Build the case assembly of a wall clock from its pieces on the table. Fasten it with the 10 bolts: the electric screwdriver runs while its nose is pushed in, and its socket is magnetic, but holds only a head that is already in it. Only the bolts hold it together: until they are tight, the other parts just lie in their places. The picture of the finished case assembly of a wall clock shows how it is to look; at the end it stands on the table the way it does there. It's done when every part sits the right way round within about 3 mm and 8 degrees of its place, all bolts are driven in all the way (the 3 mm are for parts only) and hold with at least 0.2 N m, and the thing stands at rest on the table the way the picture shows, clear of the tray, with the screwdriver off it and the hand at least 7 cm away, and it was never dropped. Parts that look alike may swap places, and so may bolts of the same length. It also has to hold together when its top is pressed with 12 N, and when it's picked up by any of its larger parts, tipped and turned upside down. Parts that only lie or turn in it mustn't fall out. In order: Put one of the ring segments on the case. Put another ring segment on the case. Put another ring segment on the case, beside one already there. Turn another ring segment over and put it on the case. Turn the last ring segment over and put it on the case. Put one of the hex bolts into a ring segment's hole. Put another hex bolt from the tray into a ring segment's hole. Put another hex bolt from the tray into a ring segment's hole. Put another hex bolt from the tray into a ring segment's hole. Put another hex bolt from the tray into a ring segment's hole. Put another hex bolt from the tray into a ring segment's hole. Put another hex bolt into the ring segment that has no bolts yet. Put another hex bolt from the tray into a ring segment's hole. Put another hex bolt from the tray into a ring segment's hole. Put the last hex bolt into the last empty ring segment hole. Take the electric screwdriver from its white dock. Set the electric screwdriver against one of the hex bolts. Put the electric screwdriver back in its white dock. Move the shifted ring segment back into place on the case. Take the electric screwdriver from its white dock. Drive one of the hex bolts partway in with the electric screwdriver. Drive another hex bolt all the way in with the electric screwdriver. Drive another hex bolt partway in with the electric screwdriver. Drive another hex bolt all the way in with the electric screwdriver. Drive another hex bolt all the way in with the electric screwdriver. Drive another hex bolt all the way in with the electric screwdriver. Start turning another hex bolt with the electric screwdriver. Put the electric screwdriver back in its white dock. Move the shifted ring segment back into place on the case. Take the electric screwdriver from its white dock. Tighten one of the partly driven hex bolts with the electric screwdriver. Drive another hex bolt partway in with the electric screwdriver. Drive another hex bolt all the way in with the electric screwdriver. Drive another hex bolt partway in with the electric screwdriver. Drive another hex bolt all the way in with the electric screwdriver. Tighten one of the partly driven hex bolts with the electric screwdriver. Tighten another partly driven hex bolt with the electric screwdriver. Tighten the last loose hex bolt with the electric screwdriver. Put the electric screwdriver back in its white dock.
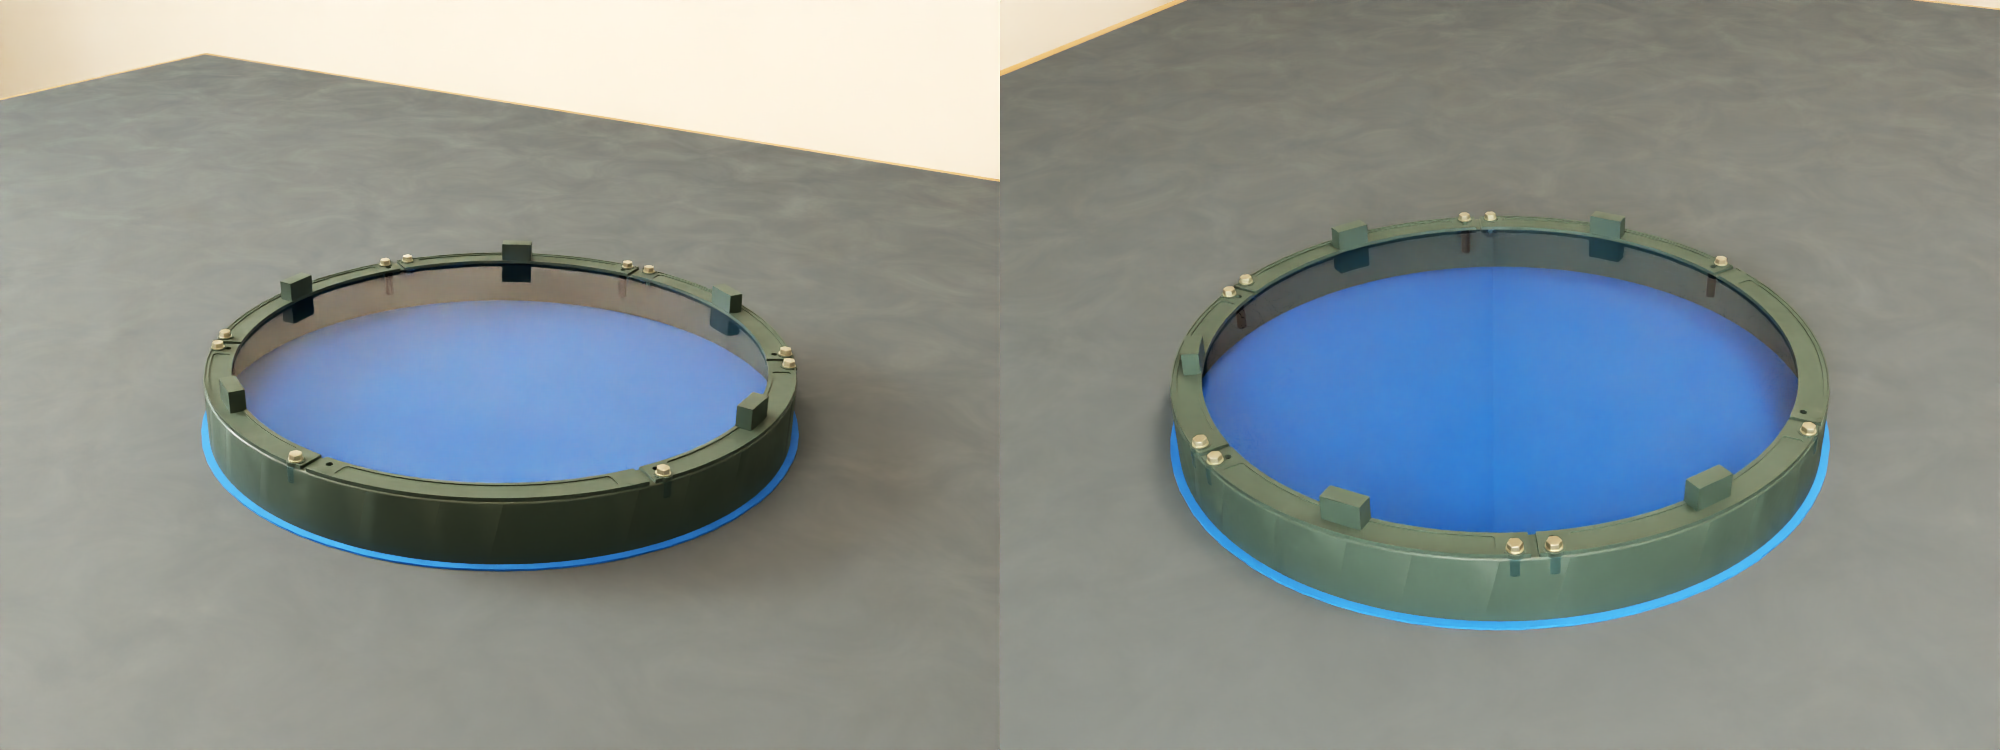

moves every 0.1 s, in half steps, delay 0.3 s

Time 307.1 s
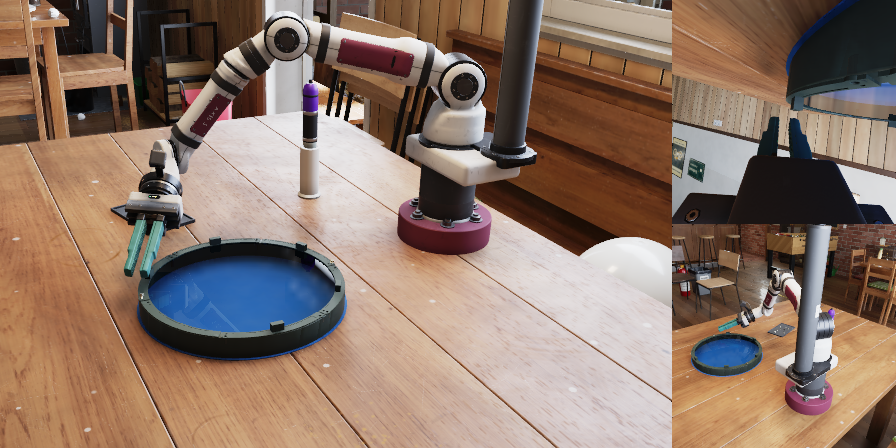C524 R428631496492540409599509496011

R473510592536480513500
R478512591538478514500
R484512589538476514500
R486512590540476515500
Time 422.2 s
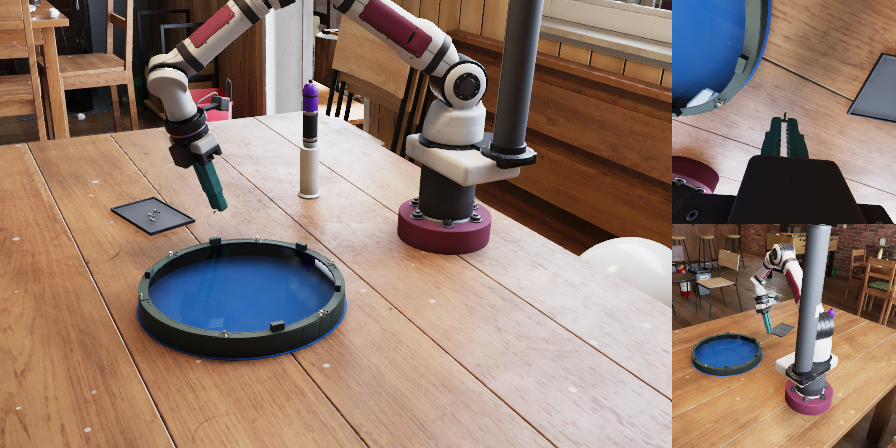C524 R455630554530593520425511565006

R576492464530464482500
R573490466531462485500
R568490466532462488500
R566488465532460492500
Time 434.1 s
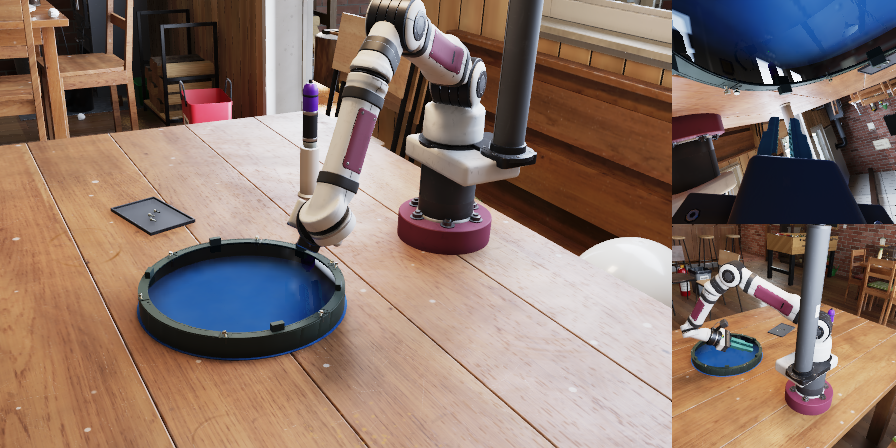C524 R492625529496548588409463516011

R468506526492548536500
R466504525493548537503
R466504525493548537500
R466504525496548537500
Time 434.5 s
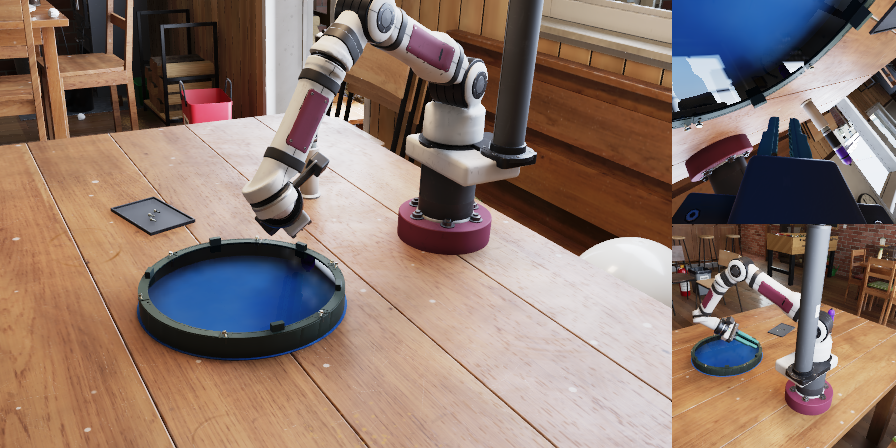C524 R486626535513557581434444550011

R466504525499550536500
R467504523499550536500
R467504523499550536500
R466504525499550536500
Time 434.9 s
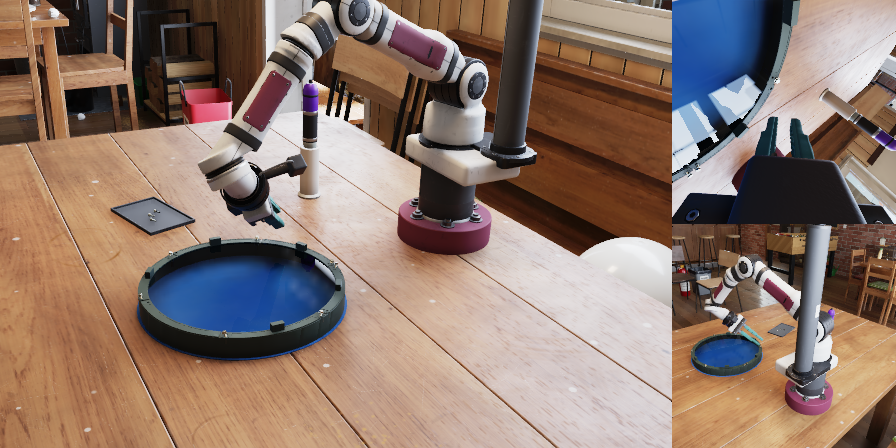C524 R479627540525565571474433570014

R466504525502550535500
R465504522503552533500
R464504521503552533500
R463504523503552531500
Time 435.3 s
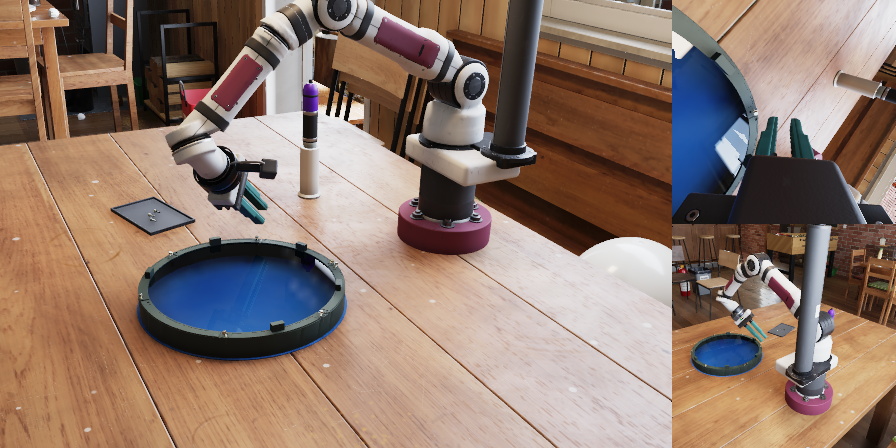C524 R471628545532573560520433572014

R464504524503552531500
R464504524506552531500
R465502522504554530500
R465502522504554530500
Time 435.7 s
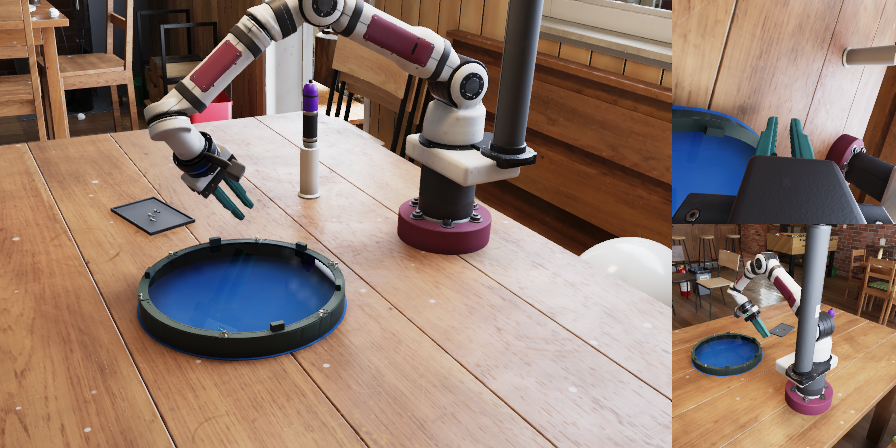C524 R464629549535580548561442554014

R461502522505554528500
R461502522506554526500
R458502523506554526500
R457504525504556527500
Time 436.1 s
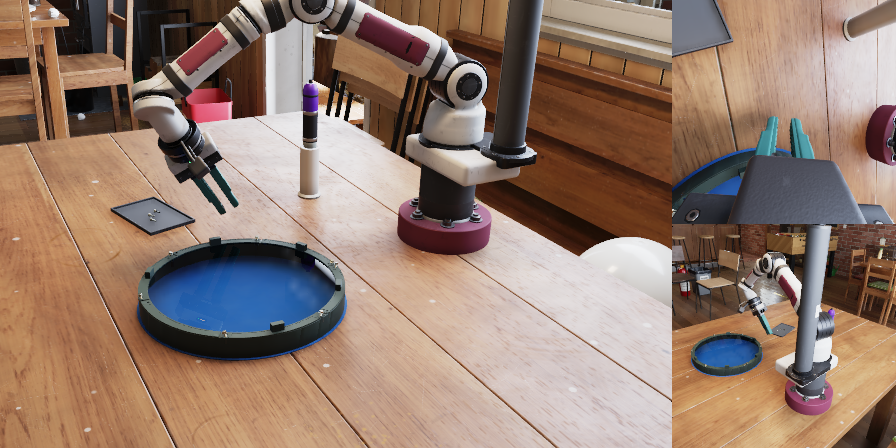C524 R456630554534587537588457521014

R457504525505556525500
R456504526506556523500
R455504528504556522500
R454504527503556524500
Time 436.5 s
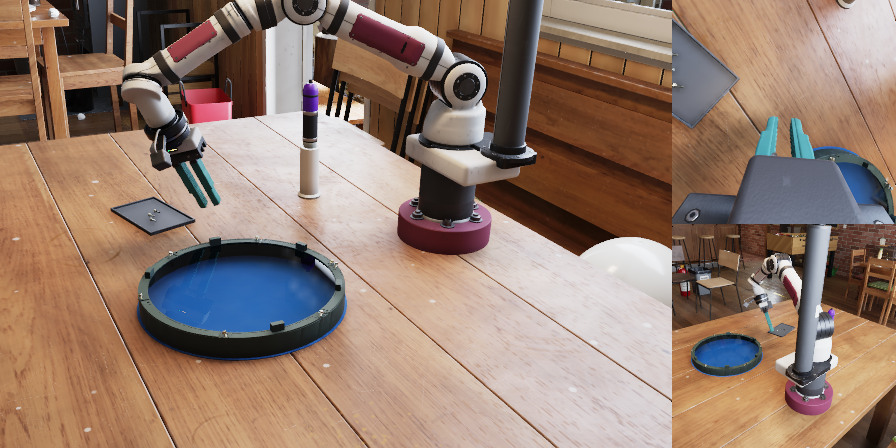C524 R445631560529592526594477475014

R454502527504556522500
R453502529502556522500
R449504532500556521500
R444506536500556521500
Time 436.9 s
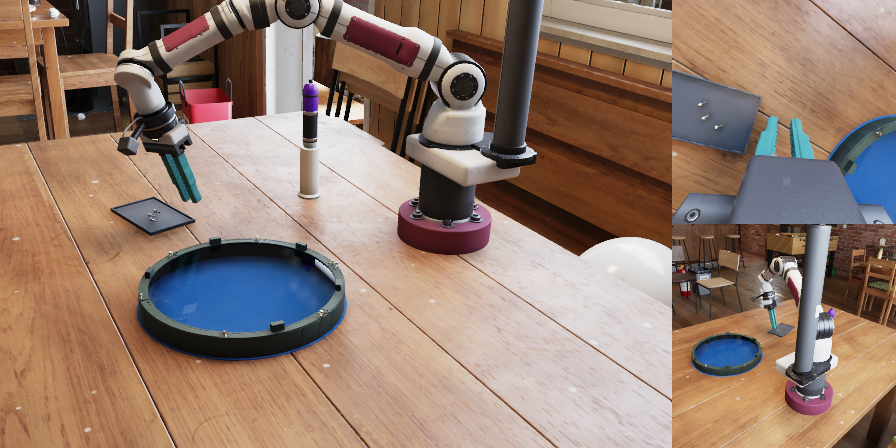C524 R437632565524595519581491442014

R442510537501554519500
R443518535499554518500
R454528527499550515500
R466536520500542513500
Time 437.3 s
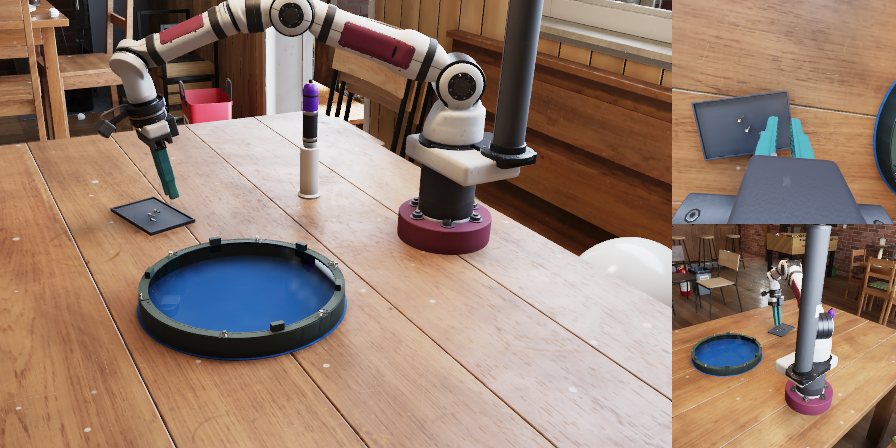C524 R426632572516598511550501413014

R479534509499530511500
R491528504499518506500
R497520501
R500512500
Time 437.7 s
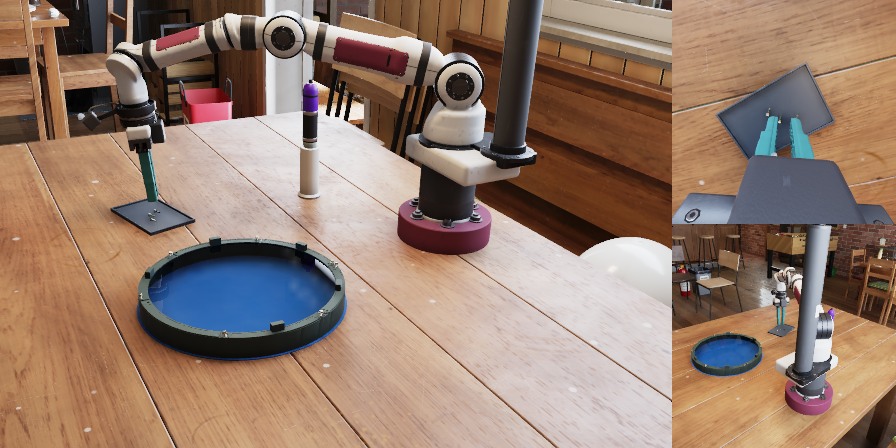C524 R416638579509599506515504401014

hold
hold
hold
hold
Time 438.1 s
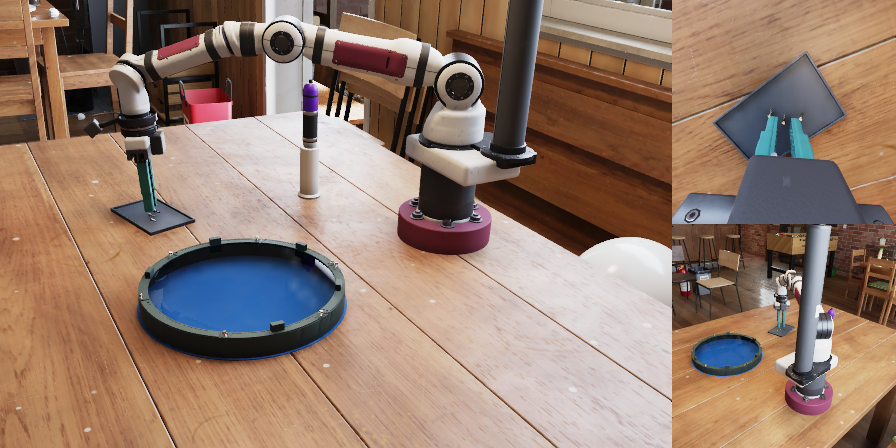C524 R415642580507600505506504400014

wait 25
R499500502500500500496
R497502501
hold
R492508498
R487514500
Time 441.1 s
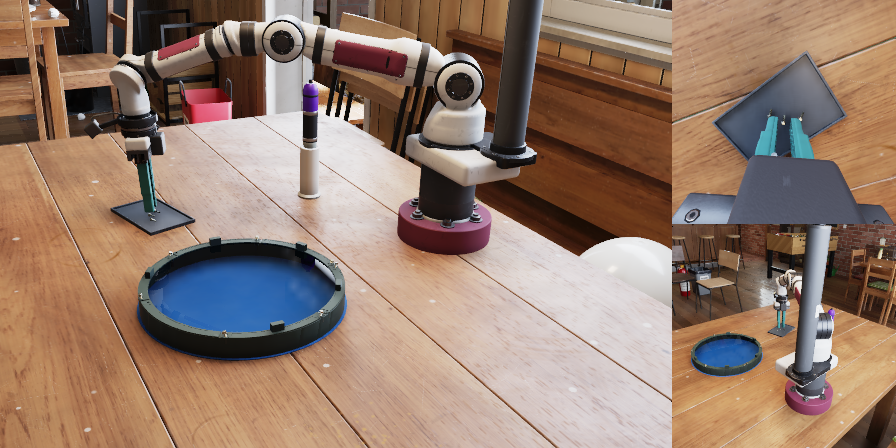C524 R415642580507600505507504400014

R490518501
R495516502
R497512501
hold
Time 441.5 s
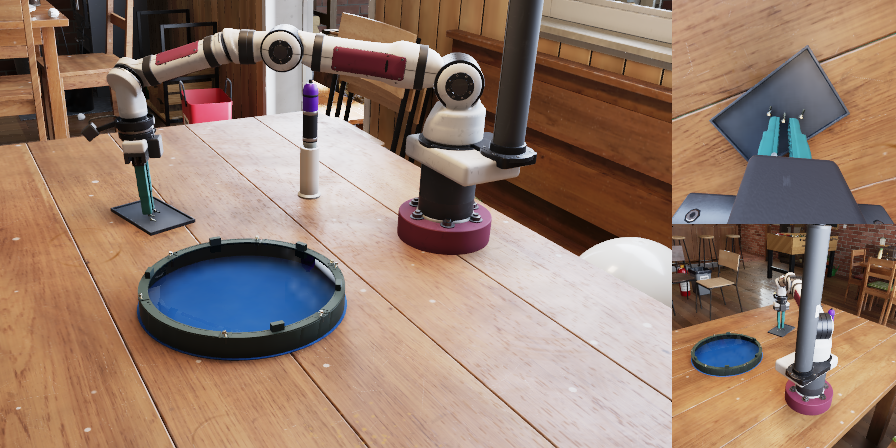C524 R413644579507600505507504400010

hold
R500504500500500500490
hold
hold
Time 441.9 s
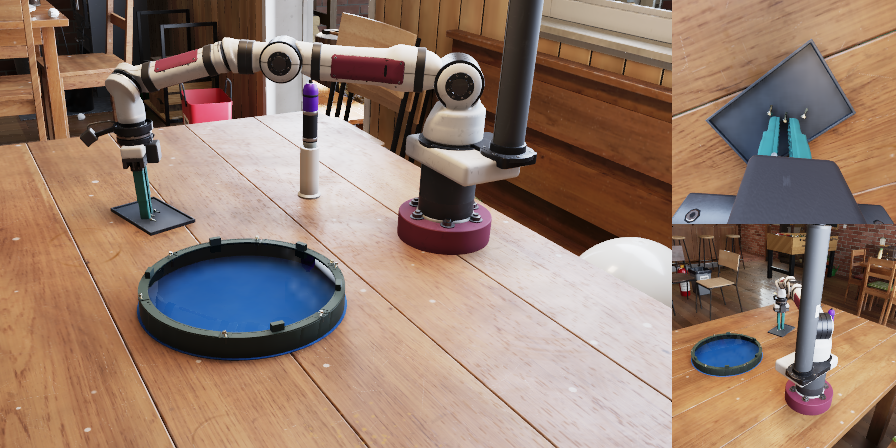C524 R413646580507600505507504400010

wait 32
R500500500
R501496498
R501482498503494499500
R503466499505486496500
R513454493507472490500
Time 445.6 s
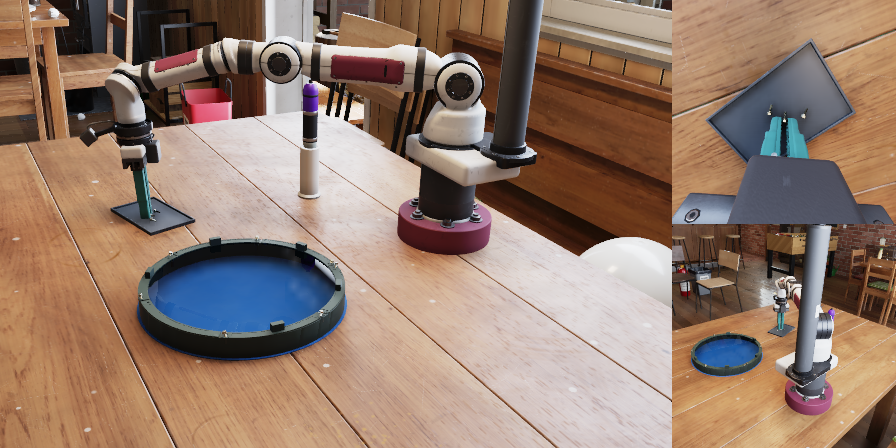C524 R413646580507600505507504400006

R530452482512458486500
R543458471513450484500
R550470466513446480500
R551482464514446478500
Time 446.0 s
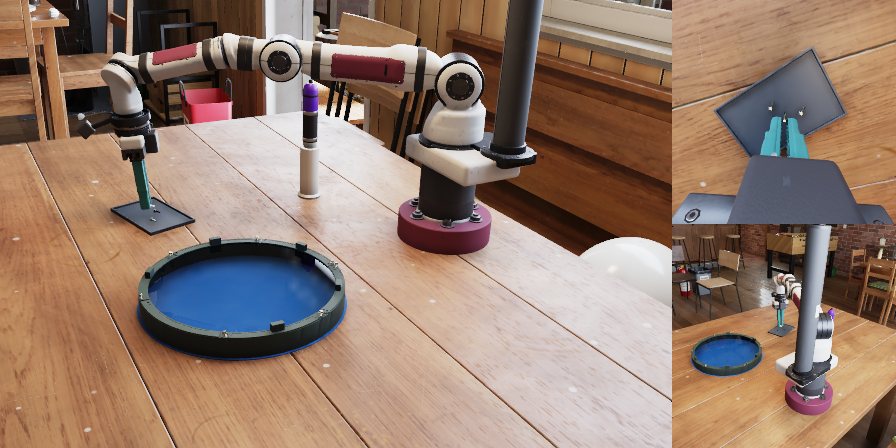C524 R414640579509599509518507402006

R549490465514444478500
R546492466512444477500
R544492469512444477500
R541492470513444475500
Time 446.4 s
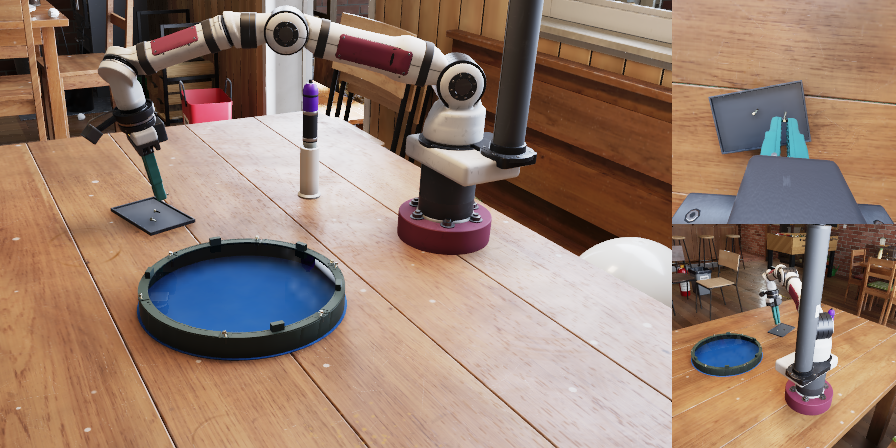C524 R423633572515596523554512417006

R539494471512442474500
R538496473512442474500
R535494473513444475500
R533494472514446474500
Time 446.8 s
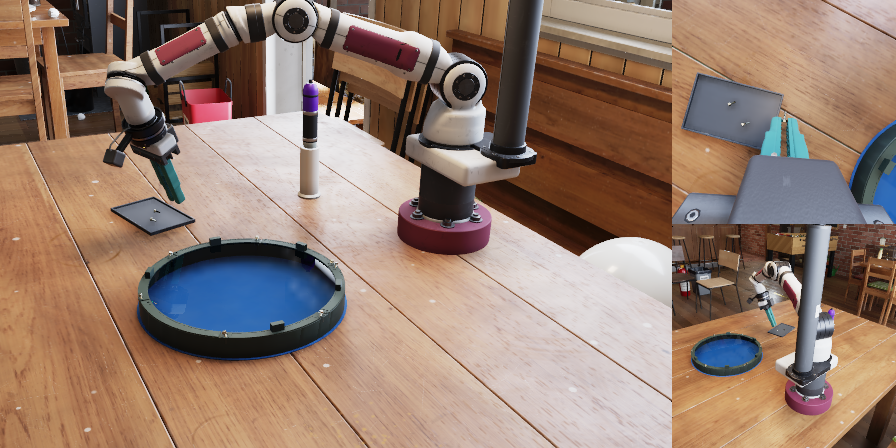C524 R432631565517590539585507448006

R531492471512446473500
R532494474512444473500
R531494476514444474500
R529494475515446472500
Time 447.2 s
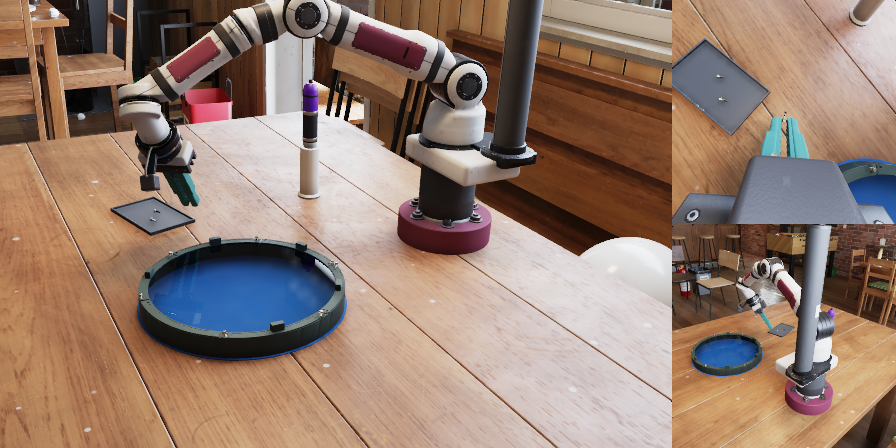C524 R440630559513583554599492488006

R528492474515448472500
R529492475517448473500
R527492476518448471500
R525494475518448471500
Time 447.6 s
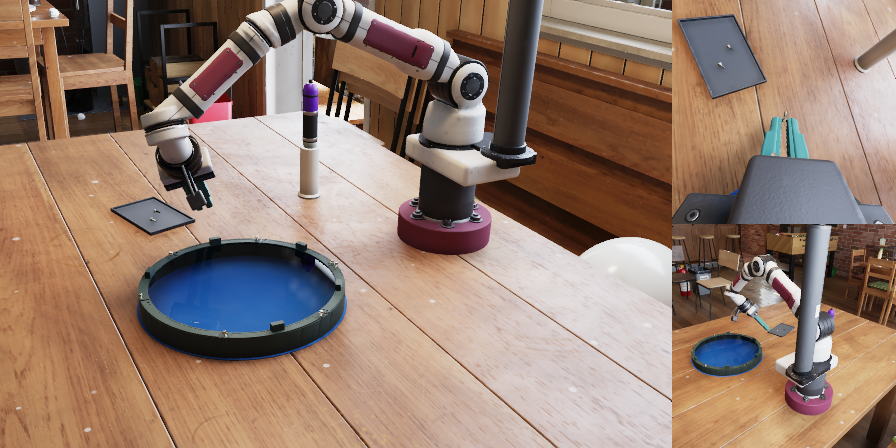C524 R446629553504575566592472527006

R526496473520448472500
R526496473521448470500
R523494474521450470500
R521494473522450471500
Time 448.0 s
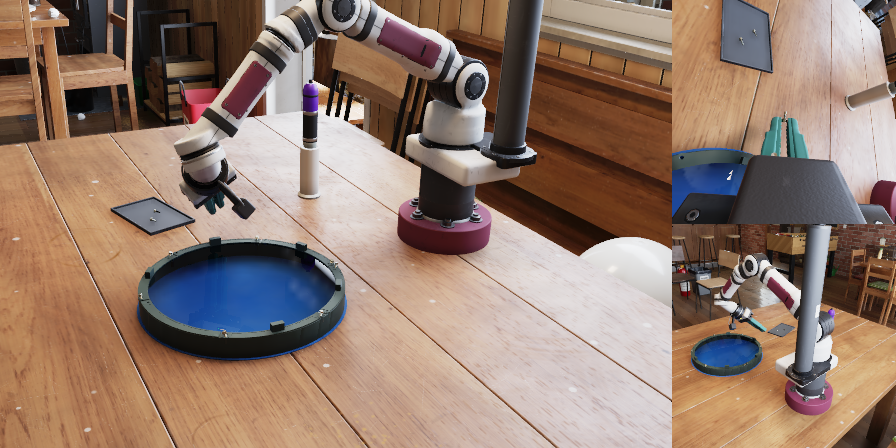C524 R452627548490566574567450554006

R522494471524450472500
R524494472526450473500
R524492472527450471500
R522492471529452472500
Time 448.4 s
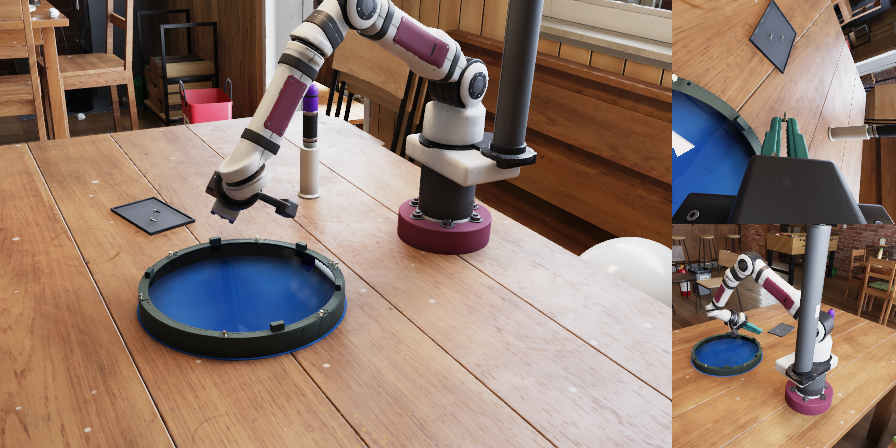C524 R457626542474558577531429564006

R523494469529454475500
R523496469529452475500
R524496468532452474500
R524494468534454475500
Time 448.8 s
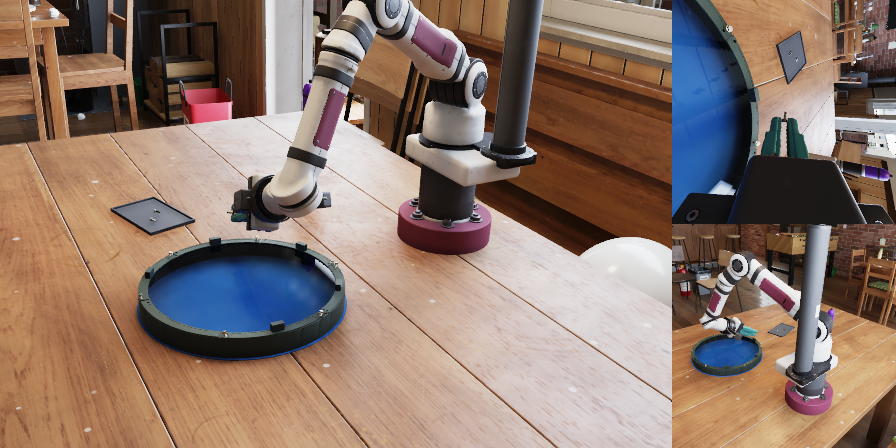C524 R462624536456550575492415552006

R526494469533454477500
R527496467535454478500
R526498464536454481500
R527496462537454481500
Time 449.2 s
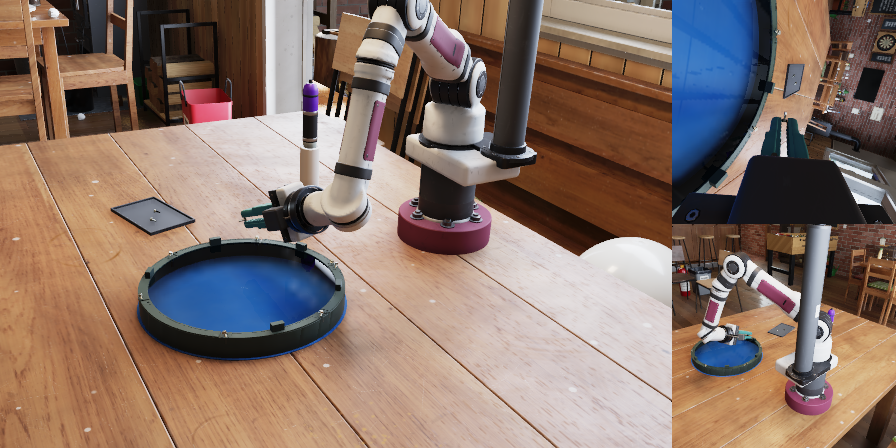C524 R468623528437542565459411517006

R528494461537454481500
R530494462539454482500
R532496463540456485500
R532498463539456487500
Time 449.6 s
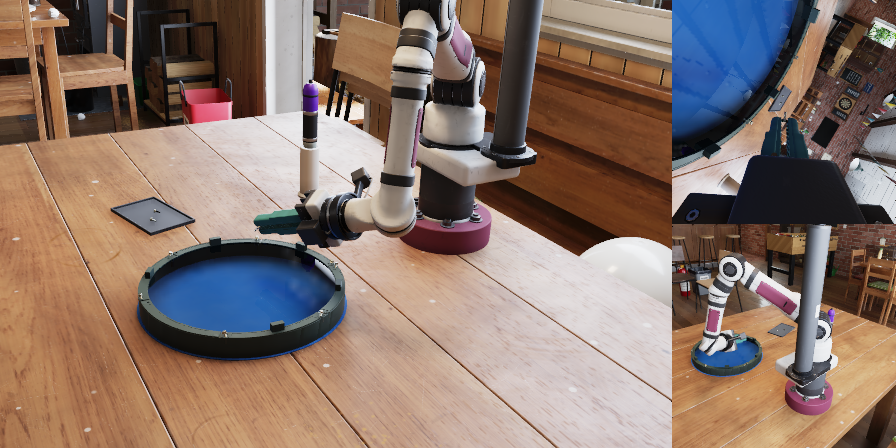C524 R473622521423537553447417482006

R533498461541454488500
R534498459541454491500
R533500456541456492500
R533502456541456492500
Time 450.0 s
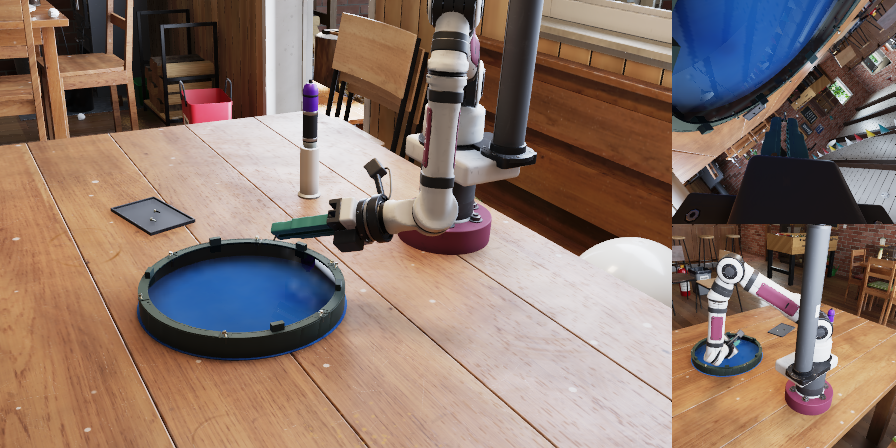C524 R480621513412533535452435442006

R535502455541454495500
R538506455540456497500
R541514454542456498500
R535526460539460499500
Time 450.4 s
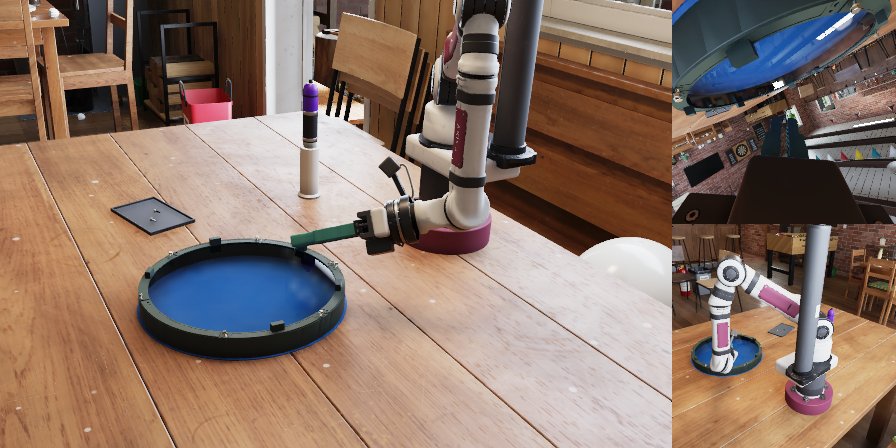C524 R487620503406531514474460412006

R524540472534464500500
R513540484525474500500
R506532494516484500500
R501520498507492499500
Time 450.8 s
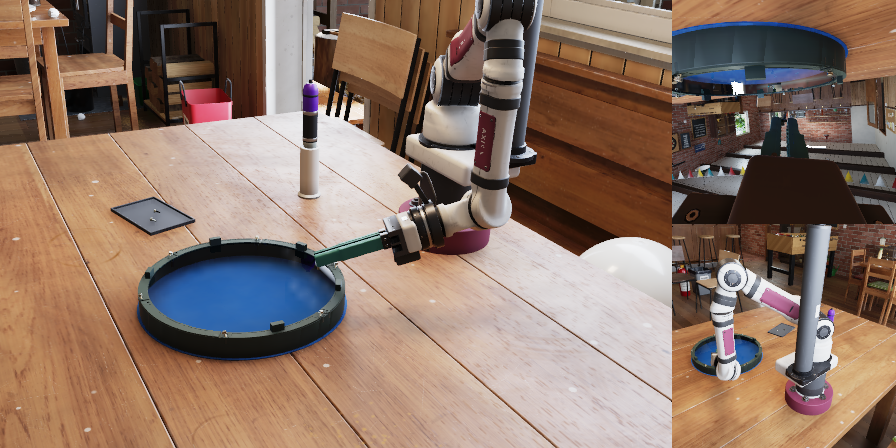C524 R495623493405532493504490401006

R500512500503496499500
R500506500
hold
hold
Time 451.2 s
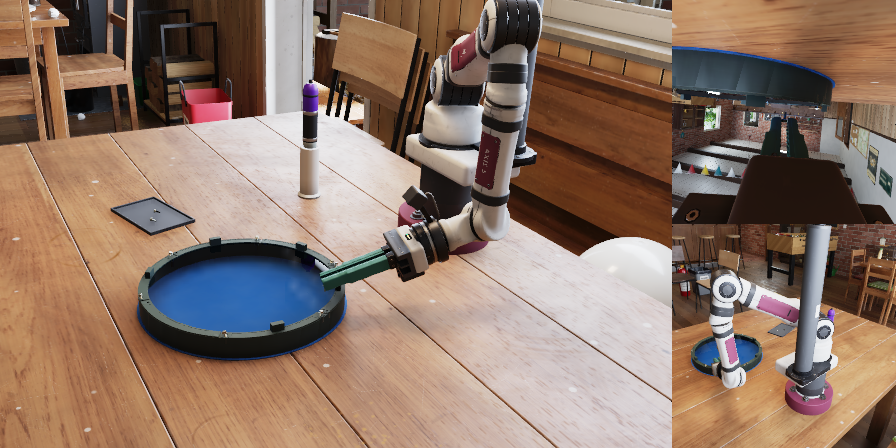C524 R496630491407533484518504402006

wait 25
R501500494
R501500485
R502502476
R502504471
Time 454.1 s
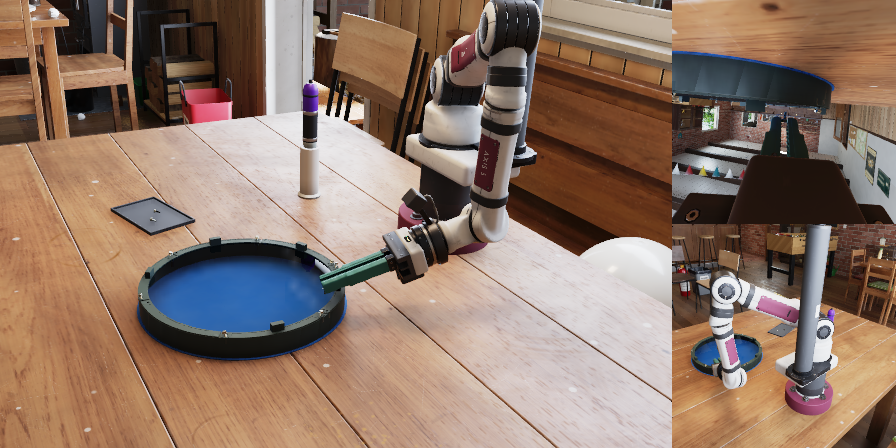C524 R496631491407533484518504402006

R504504472
R502506479
R501506485
R502506492
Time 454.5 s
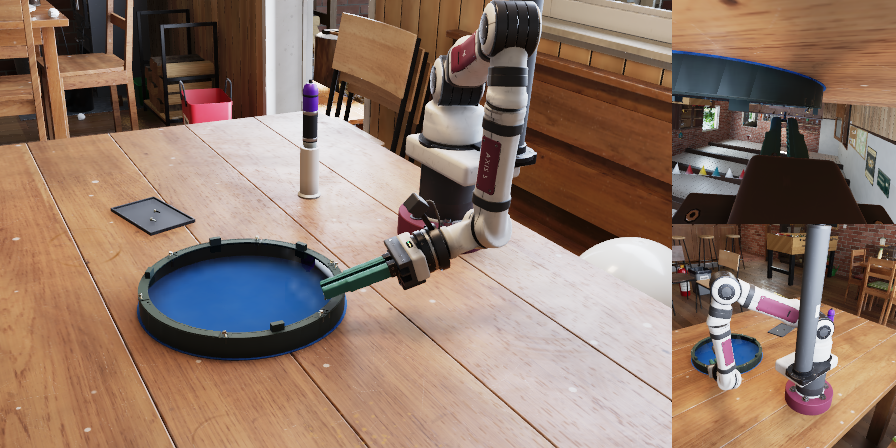C524 R497631486407533484518504402006

R502506496
R500506500
hold
R499502502
